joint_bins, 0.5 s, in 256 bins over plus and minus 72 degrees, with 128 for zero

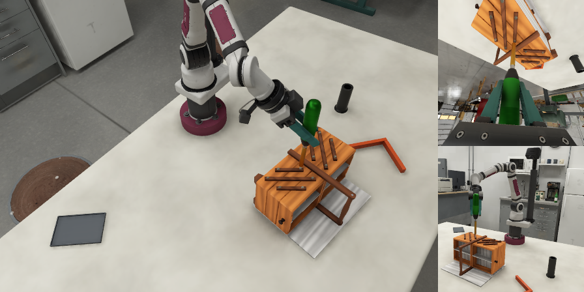R joints 28 13 103 31 62 -105, 453 -83 302, 55 36 -75, -56 83 -1, 32. Camera 645 -603 921, -44 45 -78, 77 64 -6

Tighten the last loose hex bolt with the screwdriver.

128 129 130 131 125 126 0
